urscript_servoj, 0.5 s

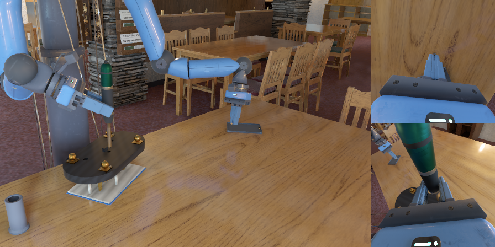R joints 6 1 115 57 -87 121, 506 -76 267, 38 80 -47, 90 -43 1, 30. L joints 51 14 82 17 -101 55, 394 507 68, 17 -26 -95, -96 -26 -10, 2. Torso joints 724. Base. Camera 1291 -403 573, -74 55 -38, 58 81 3
servoj([0.1116, 0.0132, 2.0138, 0.9924, -1.5169, 2.1199]) # right
rq_move(175) # right
servoj([0.8982, 0.2428, 1.4290, 0.2923, -1.7630, 0.9621]) # left
rq_move(250) # left
set_torso([0.724])
set_base([0.000, 0.000, 0.0000])

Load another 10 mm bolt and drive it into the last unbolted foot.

servoj([0.0563, -0.0753, 2.2255, 0.9741, -1.5477, 2.2493]) # right
rq_move(254) # right
servoj([0.8075, 0.0882, 1.6522, 0.5698, -1.9023, 1.0950]) # left
rq_move(255) # left
